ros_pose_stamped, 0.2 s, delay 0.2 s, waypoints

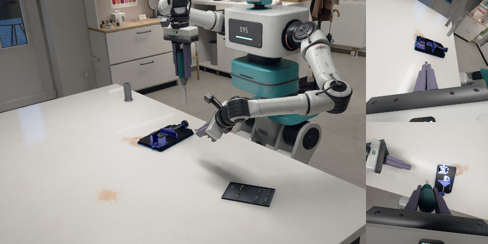R 453 27 308, 0 0 -100, 26 -97 0, 35. L 470 149 119, 0 -82 -57, -80 -34 49, 3. Base. Camera 1173 1240 703, -46 -80 -38, -85 52 -6
right_pose: {position: {x: 0.4534, y: 0.0274, z: 0.3083}, orientation: {x: -0.991, y: -0.131, z: 0.001, w: 0.001}}
right_gripper: {position: 0.0352}
left_pose: {position: {x: 0.4696, y: 0.1485, z: 0.1186}, orientation: {x: 0.792, y: -0.396, z: 0.210, w: 0.414}}
left_gripper: {position: 0.0026}
base: {forward: 0.0000, left: 0.0000, turn_left: 0.000}

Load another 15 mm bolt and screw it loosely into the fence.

right_pose: {position: {x: 0.4493, y: 0.0311, z: 0.3139}, orientation: {x: -0.991, y: -0.131, z: 0.003, w: -0.003}}
right_gripper: {position: 0.0252}
left_pose: {position: {x: 0.4556, y: 0.0789, z: 0.1461}, orientation: {x: 0.611, y: -0.515, z: 0.391, w: 0.457}}
left_gripper: {position: 0.0002}
base: {forward: -0.0001, left: 0.0000, turn_left: 0.000}
